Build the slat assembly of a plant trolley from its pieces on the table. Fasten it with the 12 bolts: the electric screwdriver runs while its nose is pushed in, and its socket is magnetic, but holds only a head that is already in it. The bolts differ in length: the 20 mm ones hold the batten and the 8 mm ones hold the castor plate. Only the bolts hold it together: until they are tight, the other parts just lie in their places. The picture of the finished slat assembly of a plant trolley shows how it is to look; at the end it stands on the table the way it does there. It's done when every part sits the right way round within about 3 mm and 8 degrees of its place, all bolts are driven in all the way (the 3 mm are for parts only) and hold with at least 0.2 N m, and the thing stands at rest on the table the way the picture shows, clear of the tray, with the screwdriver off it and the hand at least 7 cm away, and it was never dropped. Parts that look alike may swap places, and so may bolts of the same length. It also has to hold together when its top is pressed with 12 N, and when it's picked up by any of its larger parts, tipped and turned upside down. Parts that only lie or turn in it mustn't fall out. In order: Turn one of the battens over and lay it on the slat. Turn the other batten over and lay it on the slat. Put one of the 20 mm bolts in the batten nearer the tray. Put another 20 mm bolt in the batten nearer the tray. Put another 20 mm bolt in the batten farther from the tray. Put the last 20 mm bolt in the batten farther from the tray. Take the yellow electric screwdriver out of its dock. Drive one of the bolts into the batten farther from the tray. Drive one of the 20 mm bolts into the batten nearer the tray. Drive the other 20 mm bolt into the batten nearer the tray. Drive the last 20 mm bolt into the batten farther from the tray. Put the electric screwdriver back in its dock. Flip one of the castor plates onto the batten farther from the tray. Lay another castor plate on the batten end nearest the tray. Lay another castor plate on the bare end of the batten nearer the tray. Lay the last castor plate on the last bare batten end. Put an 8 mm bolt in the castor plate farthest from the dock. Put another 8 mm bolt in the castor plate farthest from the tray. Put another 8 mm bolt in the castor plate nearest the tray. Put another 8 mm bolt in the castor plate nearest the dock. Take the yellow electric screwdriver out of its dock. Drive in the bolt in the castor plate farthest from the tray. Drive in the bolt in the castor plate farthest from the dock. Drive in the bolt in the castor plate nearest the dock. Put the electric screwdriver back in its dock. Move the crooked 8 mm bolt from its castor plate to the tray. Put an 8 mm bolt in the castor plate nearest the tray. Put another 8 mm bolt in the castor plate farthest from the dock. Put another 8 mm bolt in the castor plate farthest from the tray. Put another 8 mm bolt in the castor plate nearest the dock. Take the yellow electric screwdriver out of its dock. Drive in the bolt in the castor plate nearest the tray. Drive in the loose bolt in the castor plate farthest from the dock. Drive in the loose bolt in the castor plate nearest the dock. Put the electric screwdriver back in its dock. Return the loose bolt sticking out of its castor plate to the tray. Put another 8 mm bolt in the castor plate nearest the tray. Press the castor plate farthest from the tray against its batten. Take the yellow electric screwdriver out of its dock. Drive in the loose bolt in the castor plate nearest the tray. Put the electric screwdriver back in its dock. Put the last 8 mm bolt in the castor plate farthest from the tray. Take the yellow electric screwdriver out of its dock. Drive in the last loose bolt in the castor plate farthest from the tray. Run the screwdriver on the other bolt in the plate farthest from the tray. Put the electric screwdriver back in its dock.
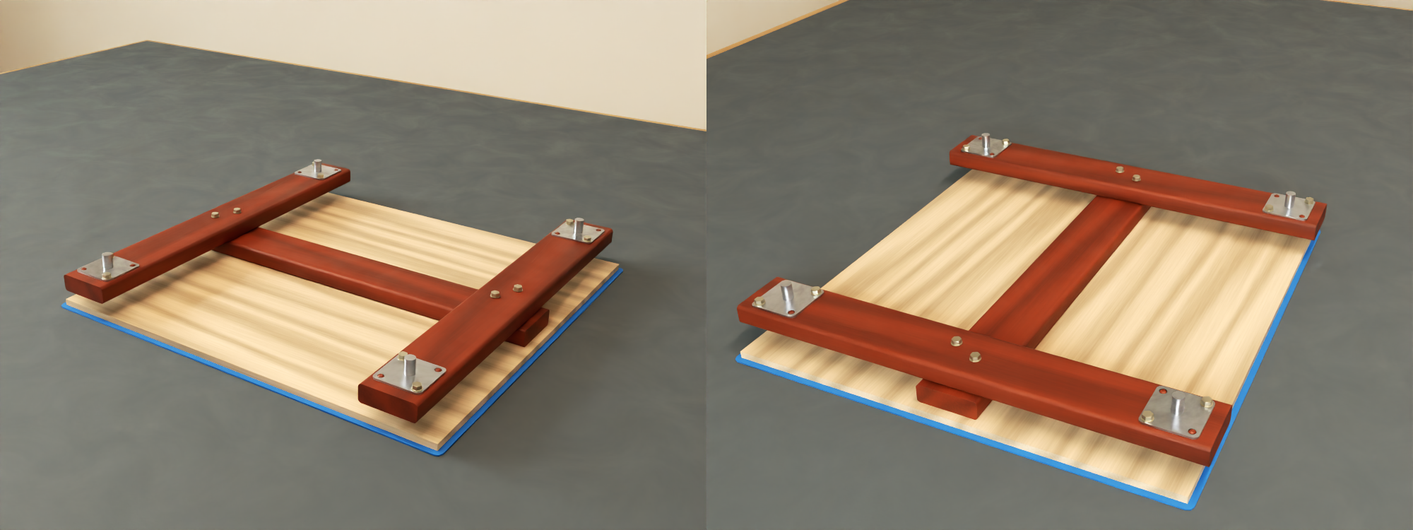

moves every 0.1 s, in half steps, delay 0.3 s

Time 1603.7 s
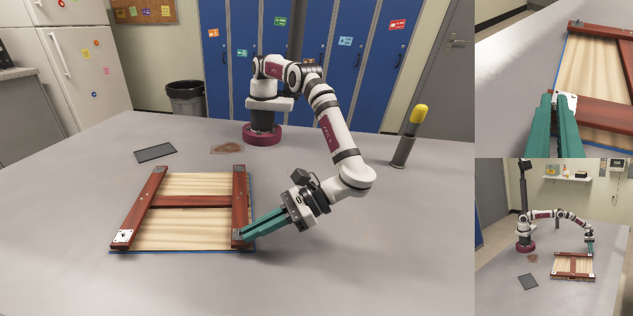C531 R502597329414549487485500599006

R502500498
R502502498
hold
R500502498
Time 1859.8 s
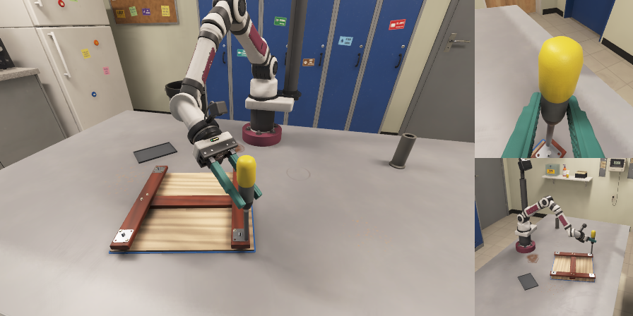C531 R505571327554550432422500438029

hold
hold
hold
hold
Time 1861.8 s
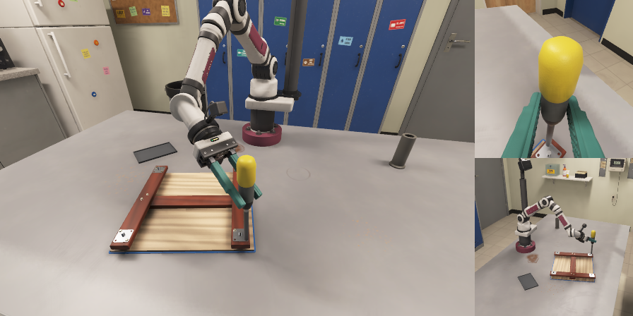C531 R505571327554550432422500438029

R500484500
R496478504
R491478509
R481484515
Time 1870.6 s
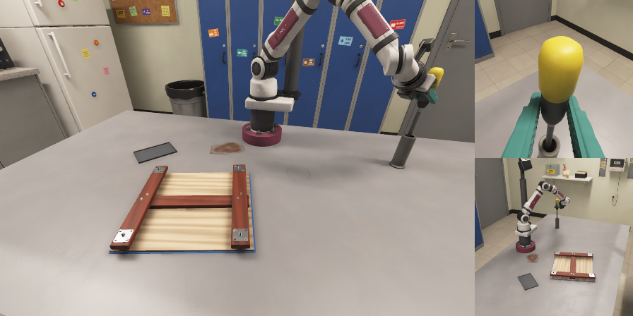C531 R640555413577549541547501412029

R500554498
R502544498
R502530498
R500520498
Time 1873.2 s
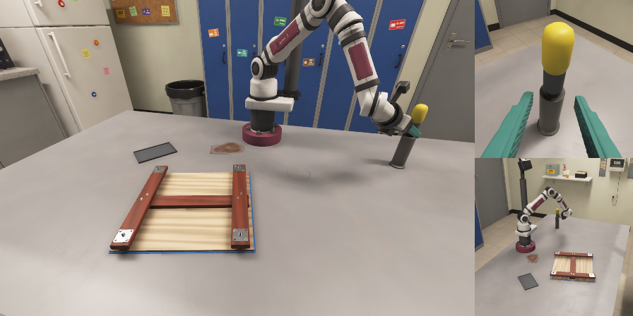C531 R628574406577549541547500412050

R498500500
hold
hold
hold
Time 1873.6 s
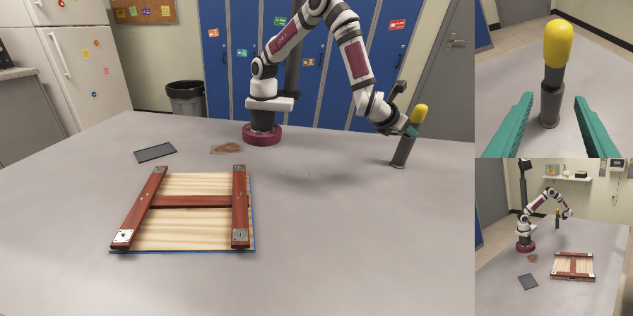C531 R626574405576550541547501412050

hold
hold
hold
hold
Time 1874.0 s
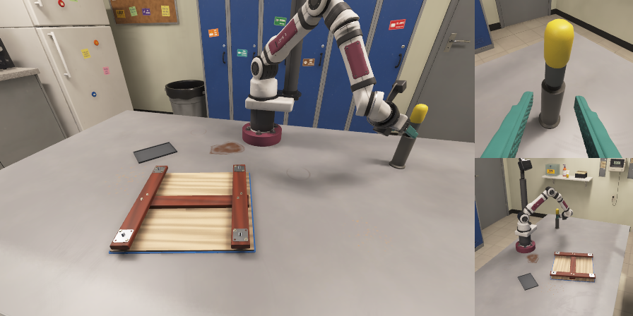C531 R626574406576550541547501412050

hold
hold
hold
hold
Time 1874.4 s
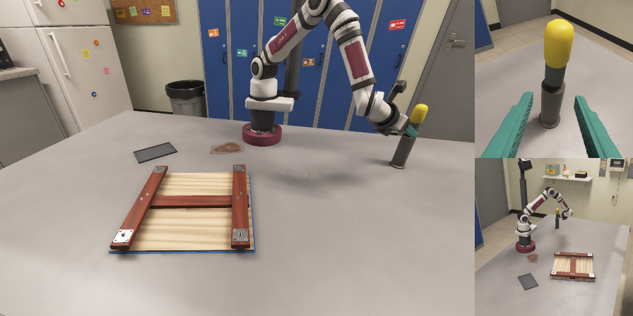C531 R626574406576550541547501412050

done
